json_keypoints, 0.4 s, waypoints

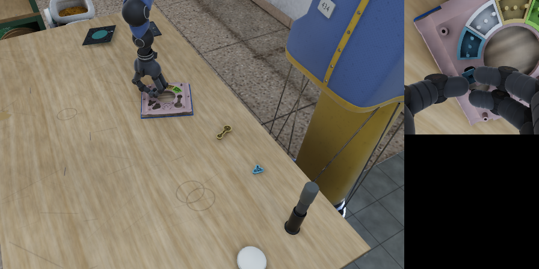R 600 -436 808, 0 -1 -100, -67 74 -1, 2, tips 0 -15 159, 15 11 160, -15 8 159. Base. Camera 876 565 1696, -31 -59 -75, -89 45 1
{"arm": {"points": [599.7, -434.7, 927.7, 606.9, -443.7, 807.8, 592.4, -427.6, 807.6], "thumb": [0.0, -14.7, 158.9], "index": [15.2, 11.5, 159.9], "middle": [-15.2, 7.7, 158.9]}, "base": [0.0, 0.0, 0.000]}

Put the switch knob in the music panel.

{"arm": {"points": [600.6, -434.2, 918.2, 606.8, -442.7, 798.2, 593.7, -427.3, 798.1], "thumb": [0.0, -12.4, 156.4], "index": [15.2, 7.6, 157.5], "middle": [-15.2, 8.3, 158.2]}, "base": [0.0, 0.5, 0.000]}
